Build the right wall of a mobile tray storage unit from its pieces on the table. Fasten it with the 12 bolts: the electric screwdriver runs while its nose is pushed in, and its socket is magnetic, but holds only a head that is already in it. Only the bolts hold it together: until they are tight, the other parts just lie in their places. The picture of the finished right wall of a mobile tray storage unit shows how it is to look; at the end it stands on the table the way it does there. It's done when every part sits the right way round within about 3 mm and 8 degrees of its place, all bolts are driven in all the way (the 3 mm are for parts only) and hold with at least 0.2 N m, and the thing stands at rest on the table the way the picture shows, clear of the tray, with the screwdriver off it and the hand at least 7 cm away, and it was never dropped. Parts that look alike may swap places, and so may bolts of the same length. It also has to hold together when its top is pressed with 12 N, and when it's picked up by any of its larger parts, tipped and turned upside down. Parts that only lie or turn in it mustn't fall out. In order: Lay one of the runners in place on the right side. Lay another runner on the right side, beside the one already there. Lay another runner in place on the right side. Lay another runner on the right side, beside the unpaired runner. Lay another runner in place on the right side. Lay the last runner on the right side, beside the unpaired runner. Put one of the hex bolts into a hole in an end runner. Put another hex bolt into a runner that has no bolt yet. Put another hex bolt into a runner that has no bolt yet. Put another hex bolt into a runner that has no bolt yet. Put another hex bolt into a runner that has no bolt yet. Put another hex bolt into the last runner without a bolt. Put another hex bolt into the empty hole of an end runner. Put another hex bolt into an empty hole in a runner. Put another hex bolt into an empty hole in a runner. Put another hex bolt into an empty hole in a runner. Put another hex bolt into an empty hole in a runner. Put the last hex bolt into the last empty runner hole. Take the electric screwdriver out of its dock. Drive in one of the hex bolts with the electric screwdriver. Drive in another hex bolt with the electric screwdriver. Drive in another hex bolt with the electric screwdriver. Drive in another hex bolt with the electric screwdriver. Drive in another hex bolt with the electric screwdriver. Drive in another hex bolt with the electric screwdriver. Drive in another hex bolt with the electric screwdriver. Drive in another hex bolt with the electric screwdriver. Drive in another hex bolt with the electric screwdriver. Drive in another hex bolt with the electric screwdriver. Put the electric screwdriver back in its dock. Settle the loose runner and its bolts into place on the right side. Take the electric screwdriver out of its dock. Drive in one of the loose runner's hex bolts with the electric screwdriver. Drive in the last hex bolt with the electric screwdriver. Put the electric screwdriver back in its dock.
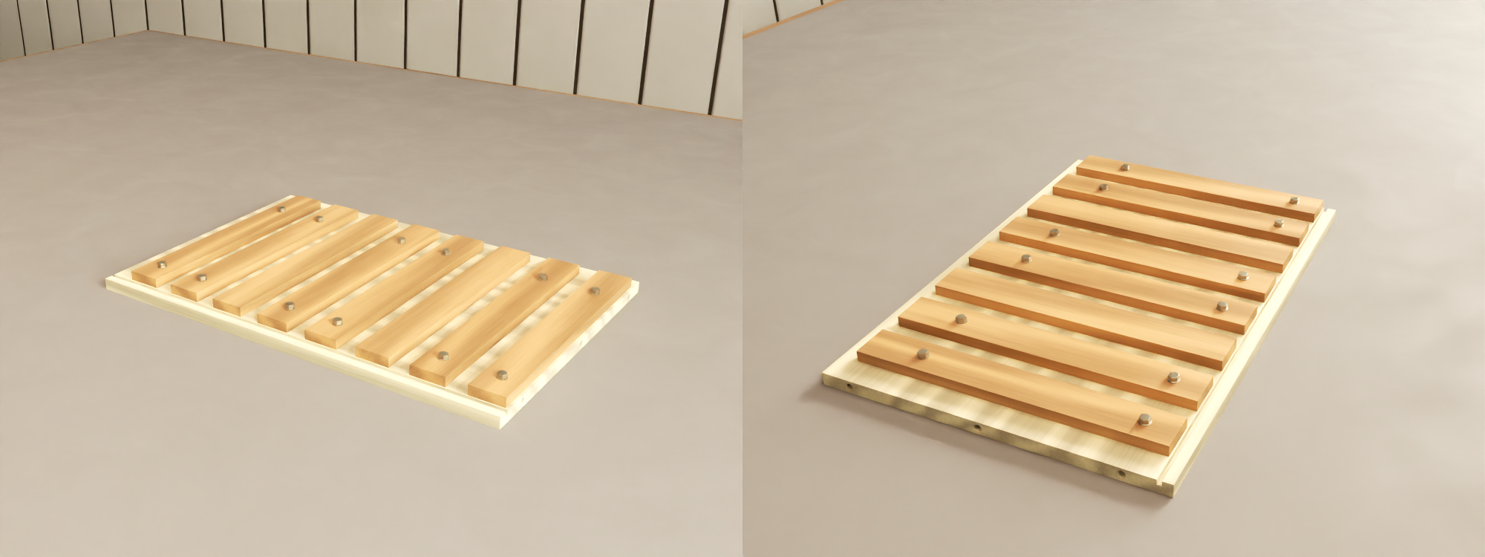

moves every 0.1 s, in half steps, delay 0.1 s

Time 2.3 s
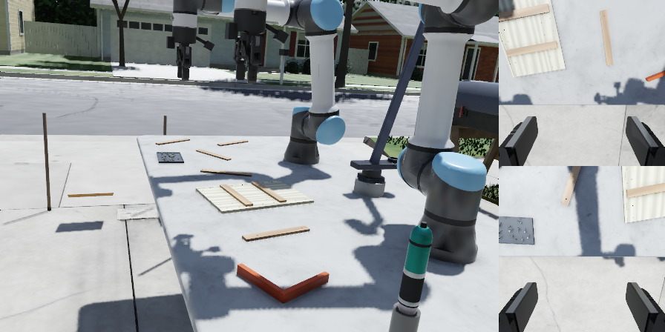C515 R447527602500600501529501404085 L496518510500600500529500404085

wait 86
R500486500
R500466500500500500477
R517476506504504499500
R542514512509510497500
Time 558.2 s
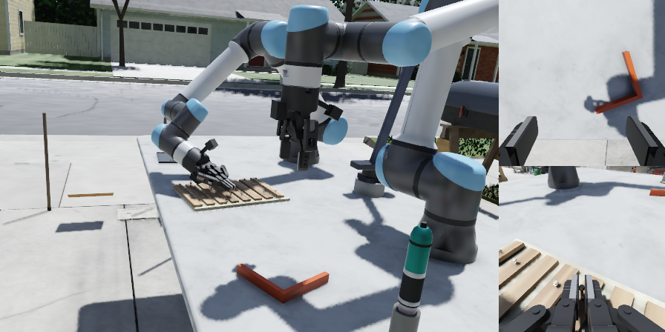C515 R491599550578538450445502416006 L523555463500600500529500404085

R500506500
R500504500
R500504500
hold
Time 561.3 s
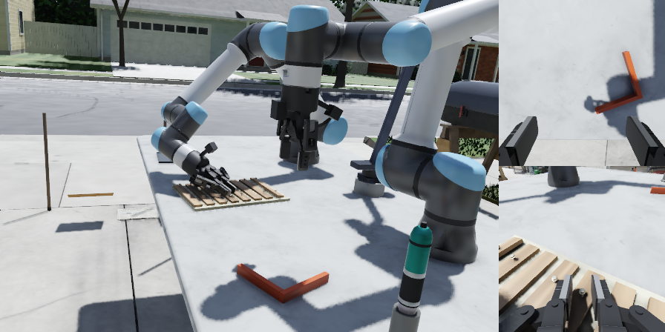C515 R491601550578537450446502416020 L523555463500600500529500404085

hold
hold
hold
hold
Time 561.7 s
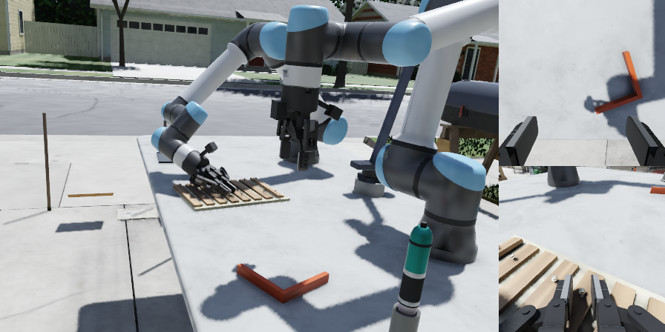C515 R491601550578537450445502416019 L523555463500600500529500404085

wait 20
R500496500
R500478500
R496462505503502499500
R479458531517508499500
R464462560534516498513
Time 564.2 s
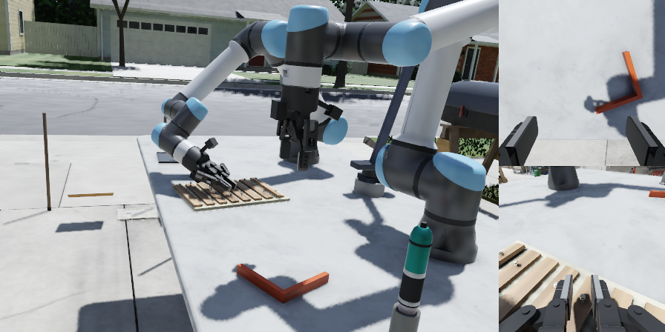C515 R490597550578537450445503417019 L523555463500600500529500404085

R453470580545522498500
R448480588550526495500
R447486594552530496500
R447488592551532498500
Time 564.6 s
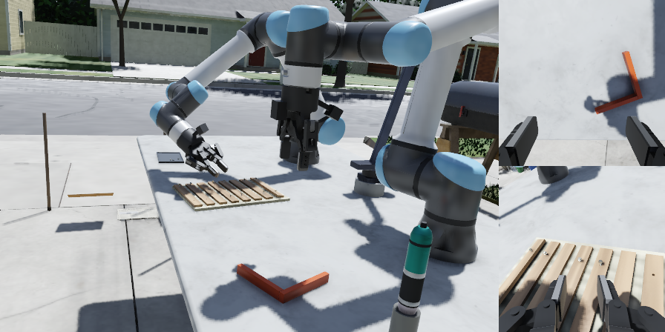C515 R481590566571551451433528431032 L523555463500600500529500404085

R445490592552536500500
R443494591551540500500
R443496593550544501500
R443500591547546503500
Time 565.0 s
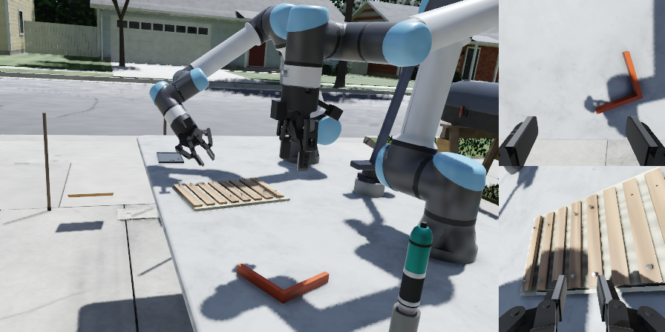C515 R469588586559568456419549467032 L523555463500600500529500404085

R443502593547550503500
R445506592546554502500
R445508592545556504500
R443510593542560505500
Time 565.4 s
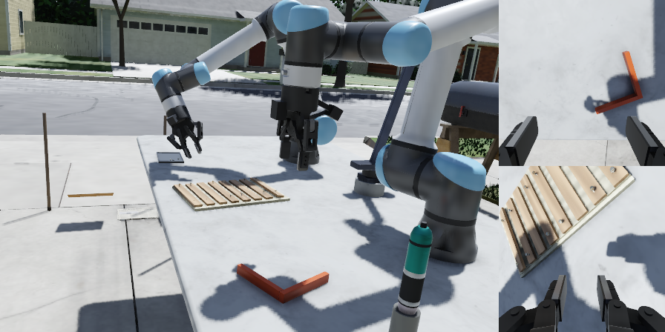C515 R457588606543582462416551516032 L523555463500600500529500404085

R443510591540560507500
R443514591537562508500
R446516588535562509500
R447518586532564510500
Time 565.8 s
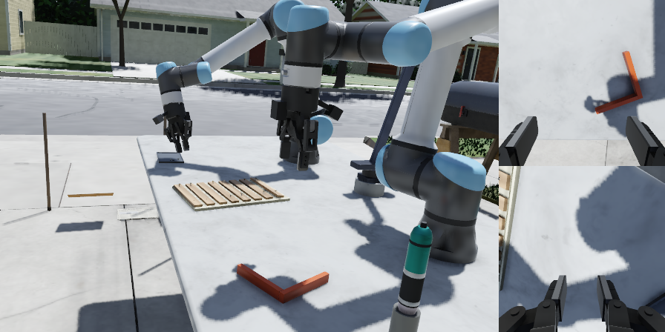C515 R445590626525593473433537565032 L523555463500600500529500404085

R451518581530562512500
R455520574525558512500
R463524562520548511500
R471526545516536509500
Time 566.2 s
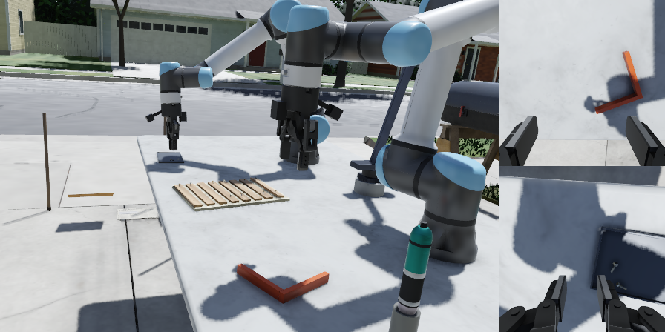C515 R434594644508599486469516594032 L523555463500600500529500404085

R483530526511520506500
R496530507
R500526500
R499516497
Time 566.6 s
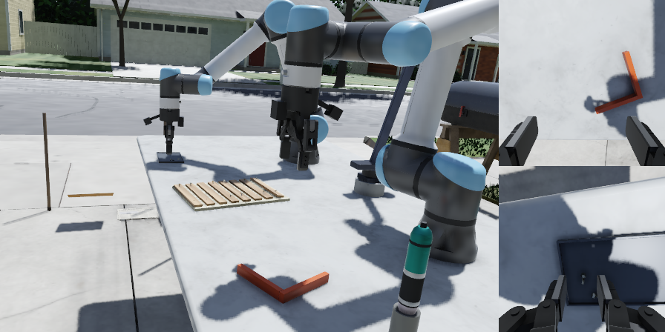C515 R430600650503600492485508598032 L523555463500600500529500404085

hold
R500502500
hold
hold
hold
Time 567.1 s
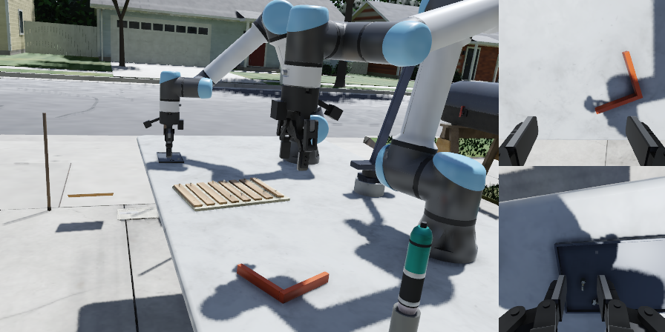C515 R430602650502600492484508598032 L523555463500600500529500404085

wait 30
R500500500500500500479
R502500501
R502500501497498501500
R502502501
R500508500500500500500
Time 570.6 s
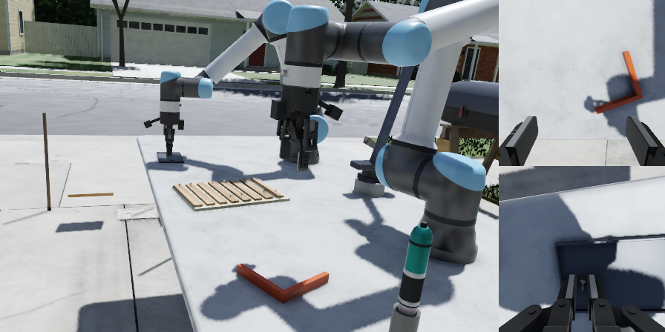C515 R430602650502600492484509598011 L523555463500600500529500404085

R500510500
R500510500
R500508500
R500508500
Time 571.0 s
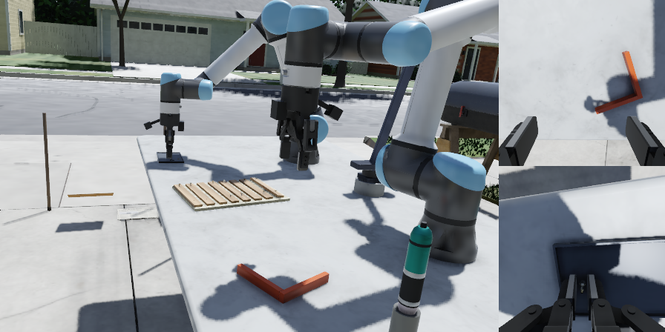C515 R430604650502600492484509598011 L523555463500600500529500404085

R500506500
hold
R500502500
R500502500
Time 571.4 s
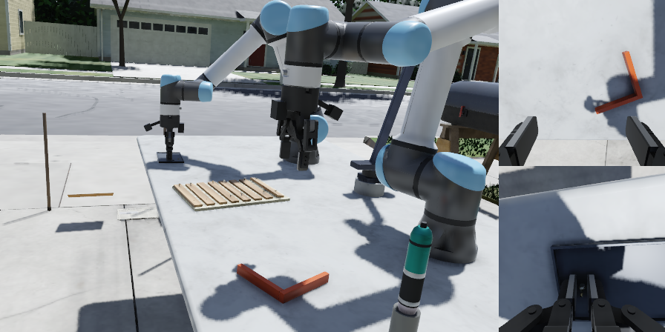C515 R431605650502600492484509598011 L523555463500600500529500404085

R500504500
R500502500500500500489
hold
R501502498
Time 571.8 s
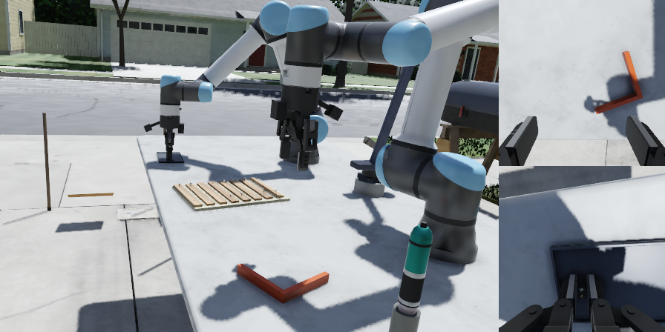C515 R431605650502600492484508598006 L523555463500600500529500404085

hold
hold
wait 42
R500496500
R500478500
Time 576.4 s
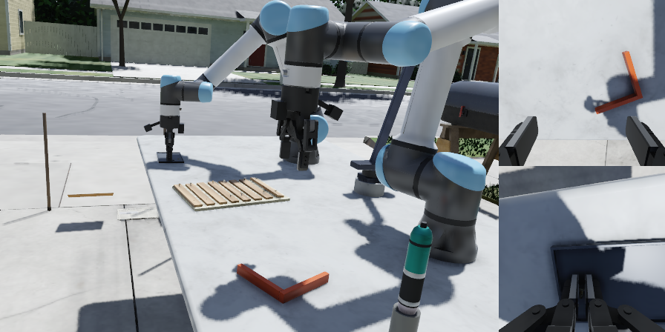C515 R431605650502600492484509598006 L523555463500600500529500404085

R503458490498494499500
R514452463491472495500
R528458433482452490500
R533466416476442488500
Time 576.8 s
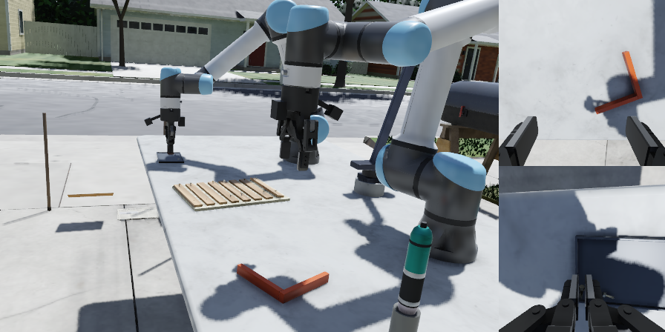C515 R433597644505599488470513594006 L523555463500600500529500404085

R537474411473438487500
R536478407470434488500
R538480403467436491500
R538482403465438493500
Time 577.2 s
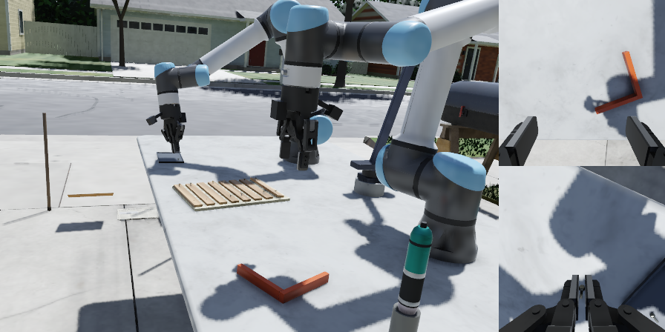C515 R441592625522594475433533567006 L523555463500600500529500404085

R538484401463438492500
R541488400460440493500
R541490400458442495500
R541494400455444496500
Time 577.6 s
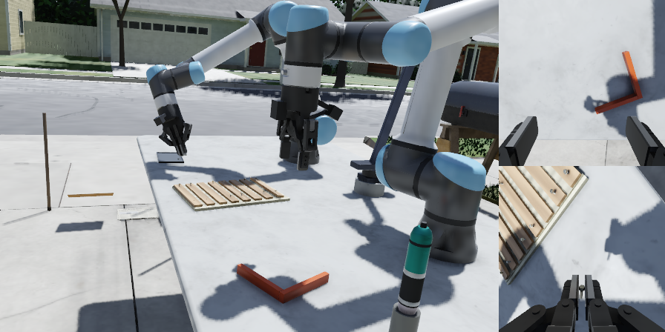C515 R449588604540585465415548520006 L523555463500600500529500404085

R539498399453446495500
R539500399453450497500
R538500401453454497500
R540502402450458499500
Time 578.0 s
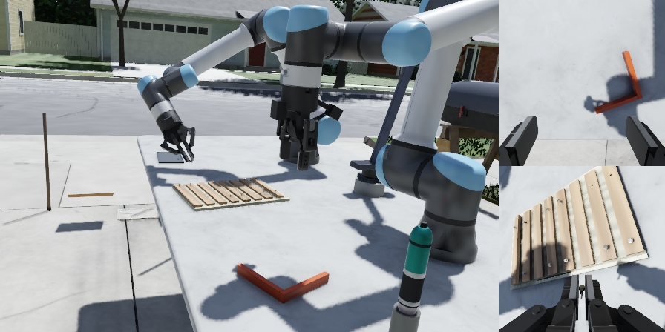C515 R458587582557571458418548470006 L523555463500600500529500404085

R542504402449460500500
R538506401449466501500
R538510401449468501500
R534514408451472501500
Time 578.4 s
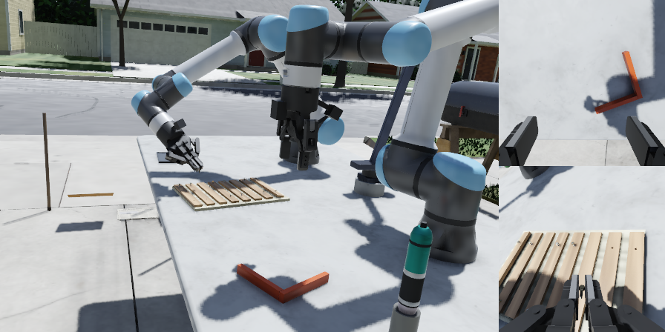C515 R466588560570554453432529433006 L523555463500600500529500404085

R531514416455478502500
R527518429462482500500
R521522448472488502500
R511530472483494501500
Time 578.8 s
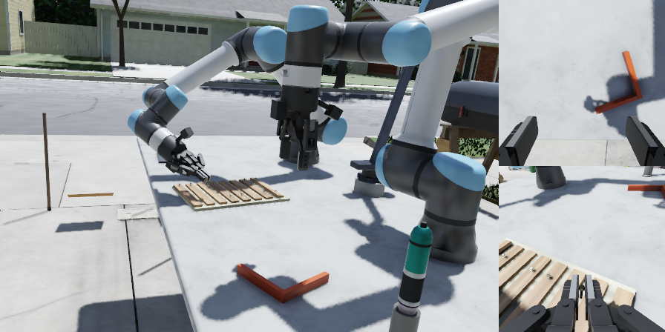C515 R473592544577541451444505417006 L523555463500600500529500404085

R504530489
R501526498498500499500
R500516500
R500512500
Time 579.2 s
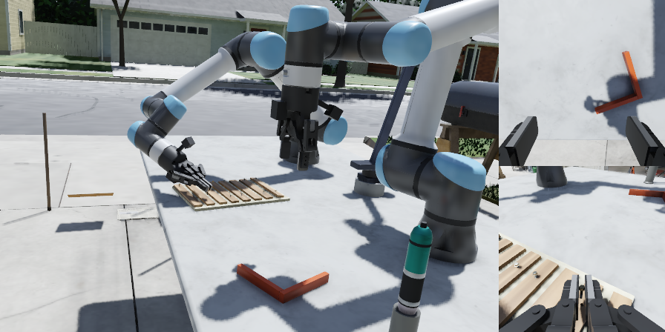C515 R474597541578538450446501416006 L523555463500600500529500404085

R500508500
R500506500
R500504500
hold
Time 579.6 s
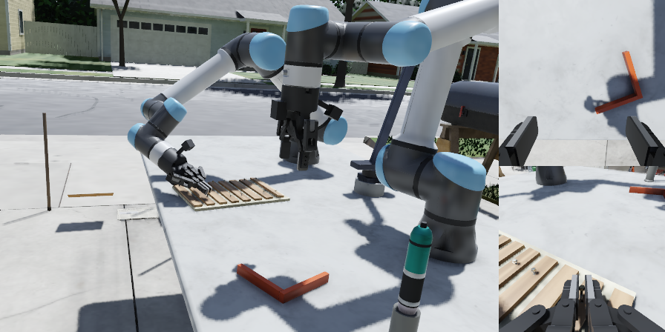C515 R474599541578538450446501416006 L523555463500600500529500404085

hold
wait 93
R498500499502500501500
R498502499
R500506500
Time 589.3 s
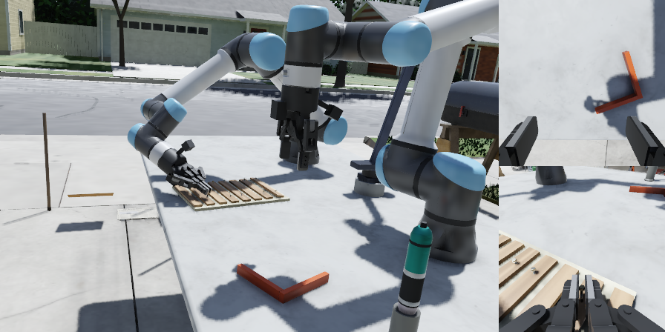C515 R474599541578539450446501416006 L523555463500600500529500404085

R500508500501500498500
R500506500
hold
R500502500
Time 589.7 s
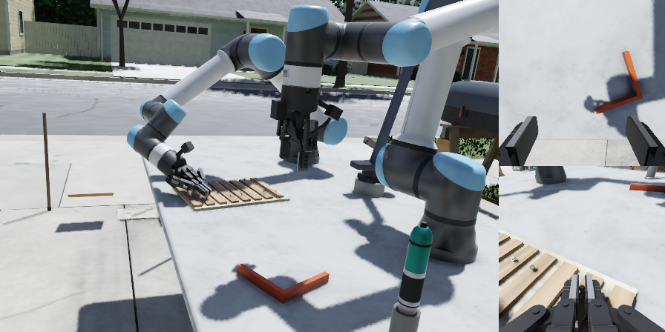C515 R474600541578539451446502416006 L523555463500600500529500404085

R500504500
hold
R500504500
R500504500
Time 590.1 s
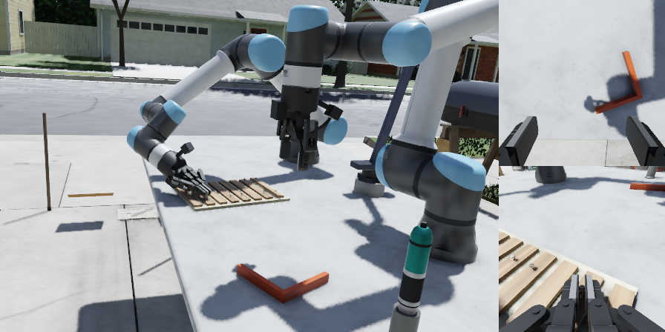C515 R474601541578539451446502416006 L523555463500600500529500404085

hold
hold
hold
hold
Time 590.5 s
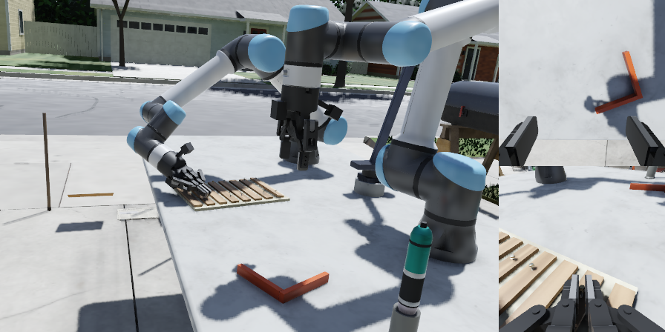C515 R474601541578538450446502416006 L523555463500600500529500404085

hold
hold
hold
hold
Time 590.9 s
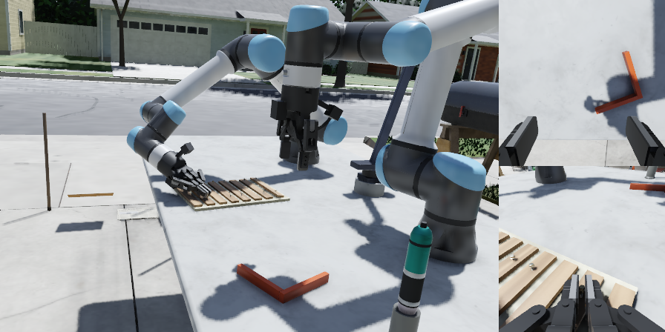C515 R474601541578538450446502416006 L523555463500600500529500404085

hold
hold
hold
hold
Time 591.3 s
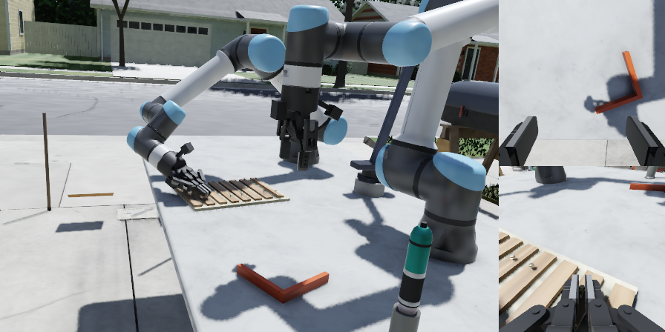C515 R474601541578538450446502416006 L523555463500600500529500404085

hold
hold
hold
hold
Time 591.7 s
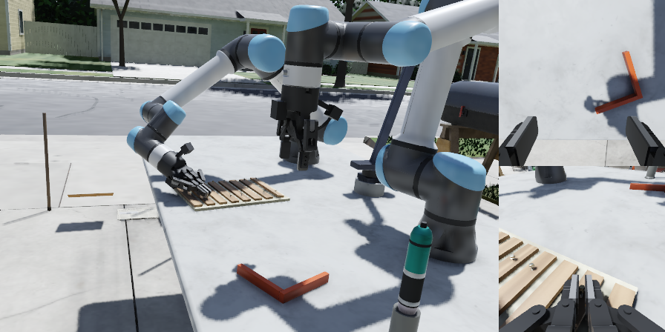C515 R474601541578538450446502416006 L523555463500600500529500404085

hold
hold
R500502500500500500514
R500502500500500500513
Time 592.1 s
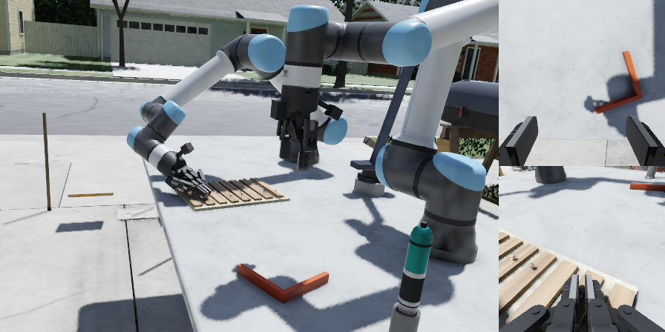C515 R474601541578538450446502416006 L523555463500600500529500404085

hold
hold
hold
hold
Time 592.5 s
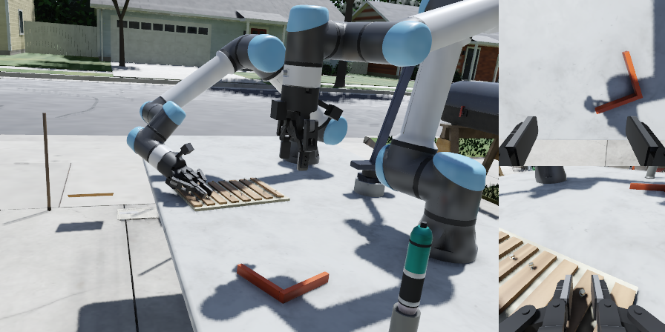C515 R474601541578538450446502416019 L523555463500600500529500404085

hold
hold
hold
hold
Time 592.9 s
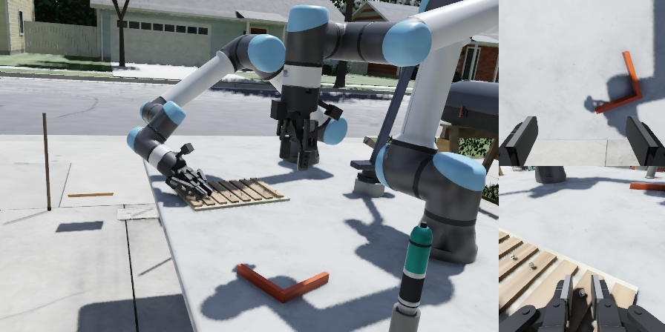C515 R474601541578538450446502416019 L523555463500600500529500404085

hold
hold
hold
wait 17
R500496500 L501498496
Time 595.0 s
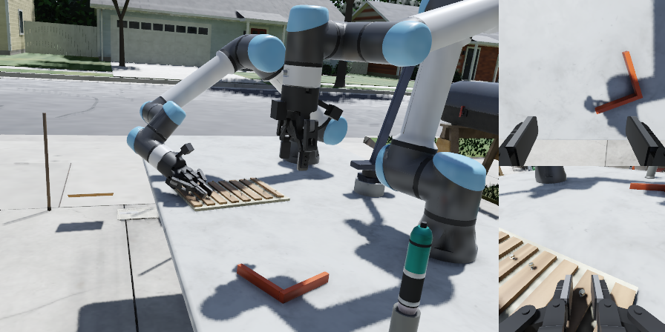C515 R474601541578538450446502416019 L523555463500600500529500404085

R500478500 L508492482
R498460508501500503500 L517486466500500500471
R488456538511502506500 L526478445
R478462569521506507513 L534472427
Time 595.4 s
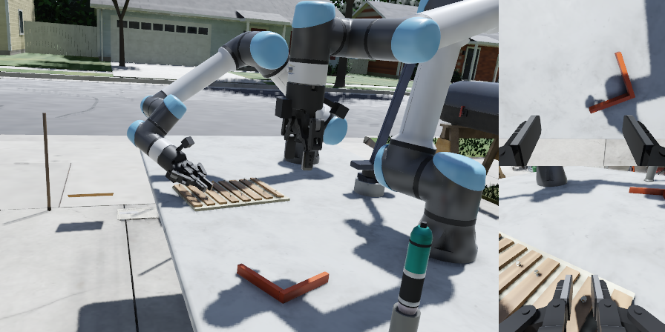C515 R473596543577540451445502416019 L525553458500600500529500404066

R469470589525510508500 L540468416
R467478596529510509500 L543470413
R468486599530512510500 L541474412
R469488601530512510500 L542478410
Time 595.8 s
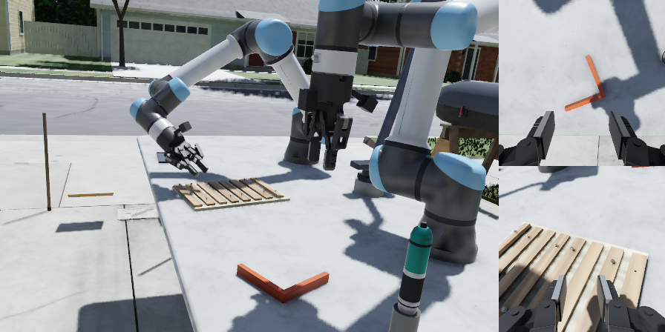C515 R467590562571554454439515422032 L534546439499600500529501404056

R469490603532514510500 L544482409
R469494603532516512500 L546486410
R467496601532518512500 L544490409
R467496601534520511500 L544492409
